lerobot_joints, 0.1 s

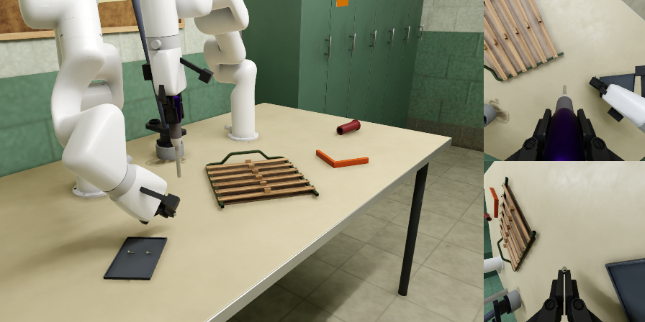R joints -8 12 -13 138 48 61 -67, 421 -335 62, -3 67 -74, 17 -73 -67, 2. L joints 72 39 -15 55 6 88 92, 358 -237 271, 4 5 -100, 54 -84 -2, 36. Camera 1127 -812 512, -64 68 -37, 73 68 -2
{"right_j1.pos": -8.3, "right_j2.pos": 11.8, "right_j3.pos": -12.8, "right_j4.pos": 138.2, "right_j5.pos": 47.9, "right_j6.pos": 61.5, "right_j7.pos": -67.3, "right_grip.pos": 2, "left_j1.pos": 71.9, "left_j2.pos": 39.1, "left_j3.pos": -15.4, "left_j4.pos": 55.5, "left_j5.pos": 6.2, "left_j6.pos": 87.7, "left_j7.pos": 92.3, "left_grip.pos": 40}

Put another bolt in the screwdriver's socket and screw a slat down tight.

{"right_j1.pos": -10.5, "right_j2.pos": 13.5, "right_j3.pos": -11.0, "right_j4.pos": 138.3, "right_j5.pos": 49.2, "right_j6.pos": 66.0, "right_j7.pos": -89.5, "right_grip.pos": 0, "left_j1.pos": 72.8, "left_j2.pos": 39.0, "left_j3.pos": -16.6, "left_j4.pos": 56.7, "left_j5.pos": 6.8, "left_j6.pos": 86.5, "left_j7.pos": 92.1, "left_grip.pos": 0}
